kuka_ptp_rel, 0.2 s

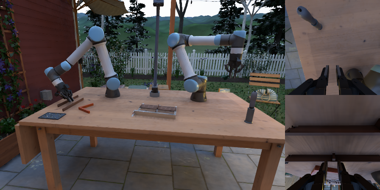R joints -69 16 117 101 76 -159, 372 -688 52, 5 58 -82, -100 8 0, 24. L joints -54 -28 119 91 90 -61, 338 573 290, -1 0 -100, -13 -99 0, 18. Camera 1563 51 470, -95 -11 -28, -11 99 1

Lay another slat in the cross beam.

R: PTP_REL {A1 -0.09, A2 1.25, A3 0.45, A4 1.52, A5 0.33, A6 -0.52}
R: GRIP(21.8)
